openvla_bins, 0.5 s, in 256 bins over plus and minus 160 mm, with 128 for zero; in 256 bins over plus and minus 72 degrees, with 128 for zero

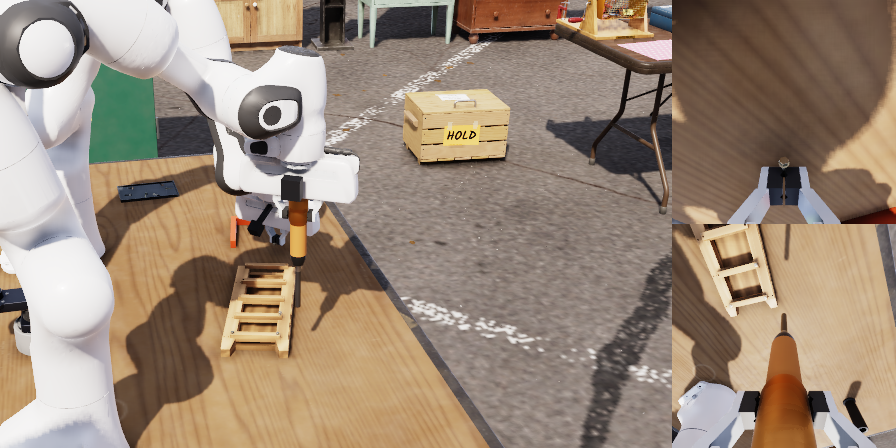R -64 -20 1526, -2 90 44, 97 12 -19, 34. L -133 33 2022, -2 90 44, -89 -21 39, 2. Camera 940, 2 -90 -43

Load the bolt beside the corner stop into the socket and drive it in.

115 95 176 128 128 128 0 122 112 118 104 118 118 0
